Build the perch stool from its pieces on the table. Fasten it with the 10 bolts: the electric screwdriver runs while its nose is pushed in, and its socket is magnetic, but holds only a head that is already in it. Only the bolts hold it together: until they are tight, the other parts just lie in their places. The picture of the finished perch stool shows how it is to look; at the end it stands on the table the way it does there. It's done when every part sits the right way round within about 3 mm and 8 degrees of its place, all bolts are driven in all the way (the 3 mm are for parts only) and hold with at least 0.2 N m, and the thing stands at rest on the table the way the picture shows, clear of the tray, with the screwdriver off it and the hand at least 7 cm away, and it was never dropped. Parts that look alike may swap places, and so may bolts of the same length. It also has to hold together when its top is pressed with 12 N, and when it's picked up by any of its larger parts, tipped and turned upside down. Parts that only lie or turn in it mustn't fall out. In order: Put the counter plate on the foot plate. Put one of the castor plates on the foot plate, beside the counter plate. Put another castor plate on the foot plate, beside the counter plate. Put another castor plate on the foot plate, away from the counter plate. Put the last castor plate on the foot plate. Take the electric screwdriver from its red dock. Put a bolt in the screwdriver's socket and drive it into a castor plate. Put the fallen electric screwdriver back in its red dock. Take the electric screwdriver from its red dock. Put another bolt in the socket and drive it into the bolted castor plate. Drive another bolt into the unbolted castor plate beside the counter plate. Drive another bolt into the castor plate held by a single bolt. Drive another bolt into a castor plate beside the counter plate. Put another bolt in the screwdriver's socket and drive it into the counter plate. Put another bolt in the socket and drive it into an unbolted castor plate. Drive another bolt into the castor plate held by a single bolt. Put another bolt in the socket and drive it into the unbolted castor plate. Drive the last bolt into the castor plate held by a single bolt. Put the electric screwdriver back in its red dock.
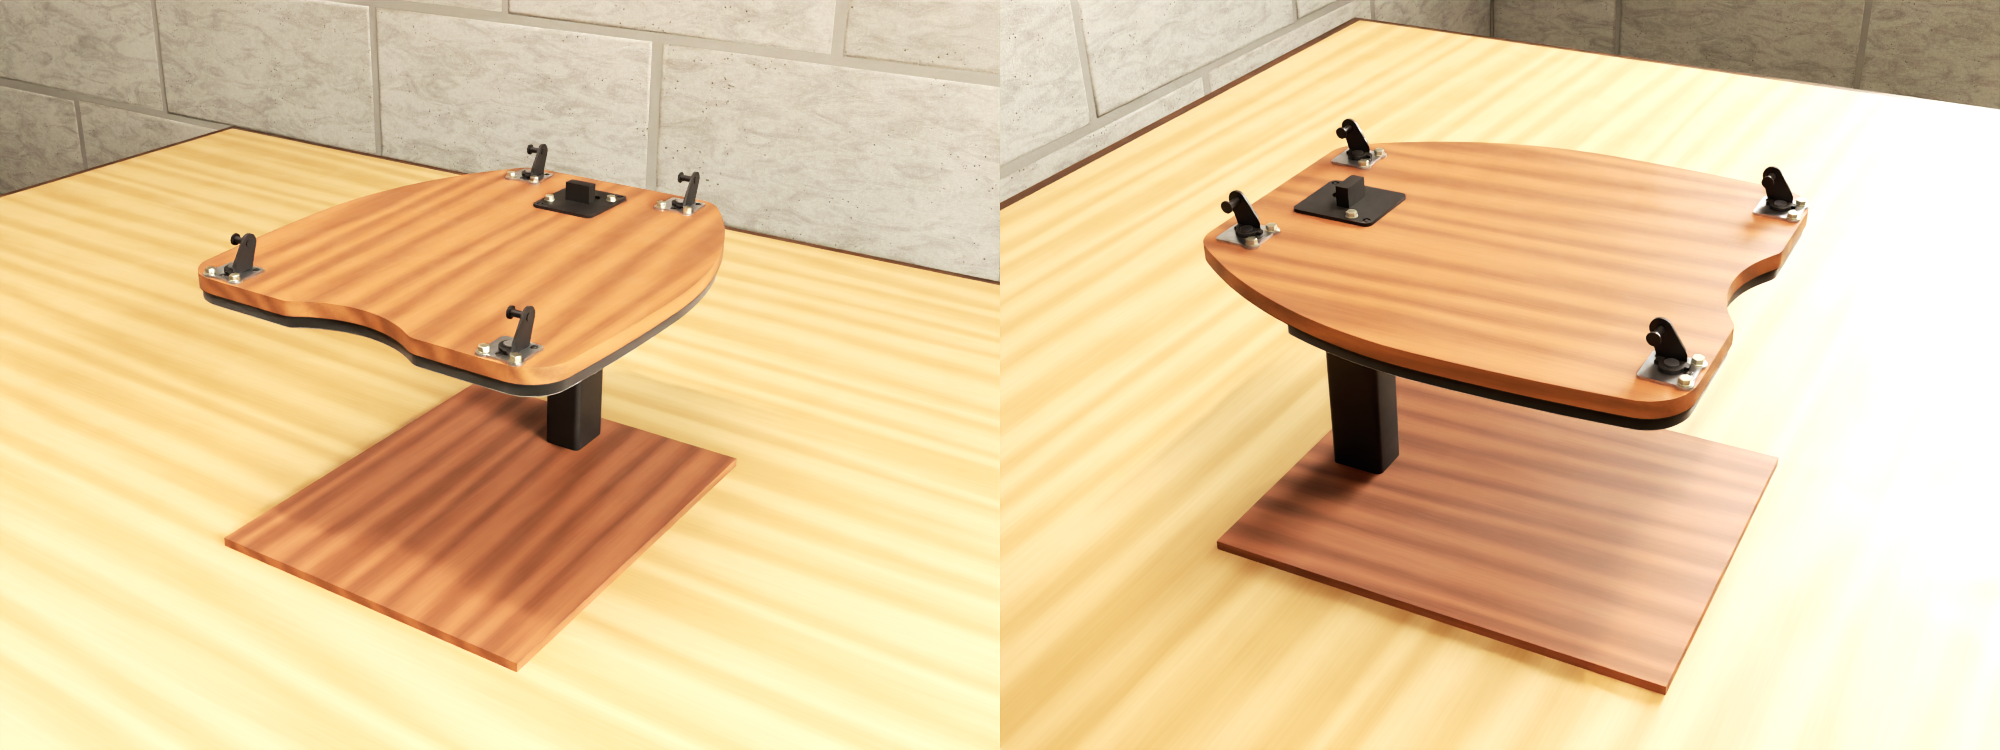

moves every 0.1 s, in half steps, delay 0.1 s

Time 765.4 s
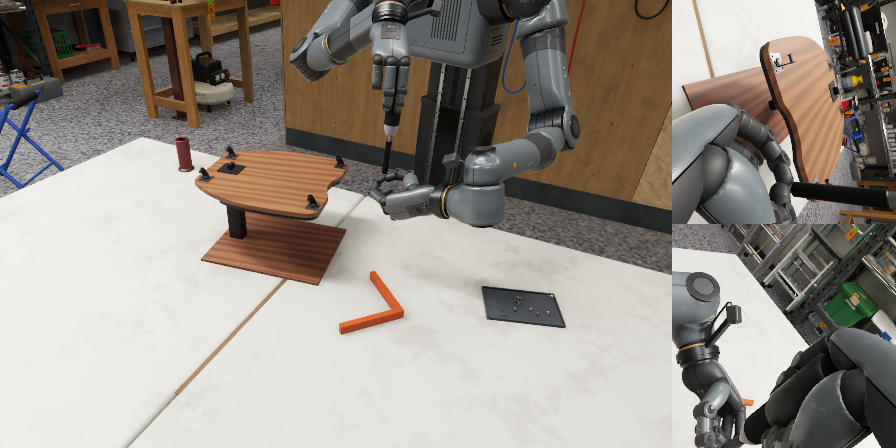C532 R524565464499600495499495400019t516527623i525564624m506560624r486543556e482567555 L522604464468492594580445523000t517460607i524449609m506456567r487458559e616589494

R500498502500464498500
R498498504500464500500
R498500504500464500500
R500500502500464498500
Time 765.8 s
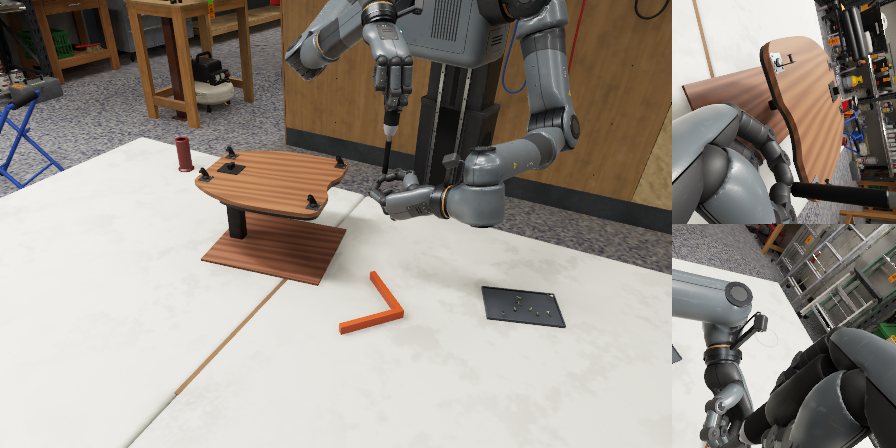C532 R524565464501600495527495404019t516527623i525564624m506560624r486543556e479566556 L522604464468492594580445523000t517460607i524449609m506456567r487458559e616589494

R500498502500464498500
R498498502500464500500
R498500502502464500500
R500500502502464500500m500488494
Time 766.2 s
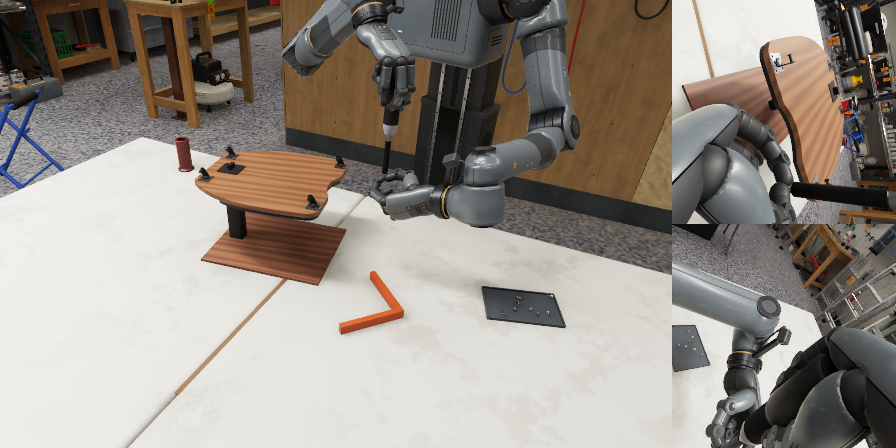C532 R524565465502600496553496415019t516527623i525564624m506560624r486543556e477564556 L522604464468492594580445523000t517460607i524449609m506456567r487458559e616589494

R500500500500466500500
R498498500500466498500
R498498502502464498500
R498500502500464500500
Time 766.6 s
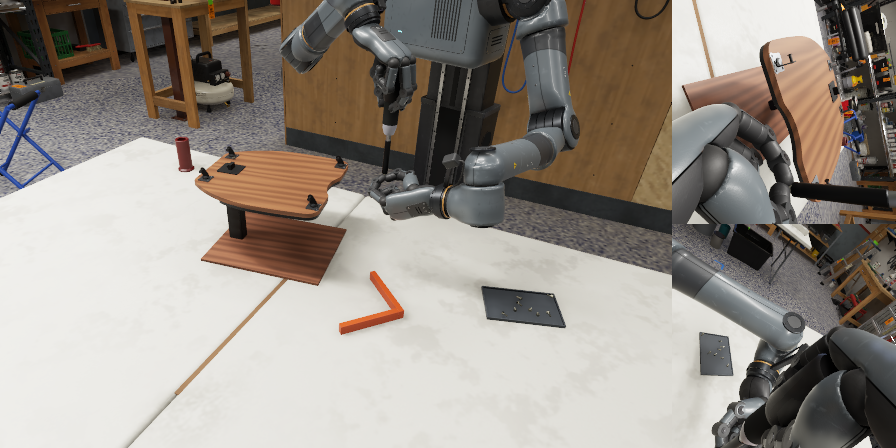C532 R524565465503600497574496433019t516527623i525564624m506560624r486543556e477561554 L522604464468492594581445523000t517460607i524449609m506456567r487458559e616589494

R500500502500464500500
R500498502502464500500
R498498500502464500500 L500500500
R498500500500464500500
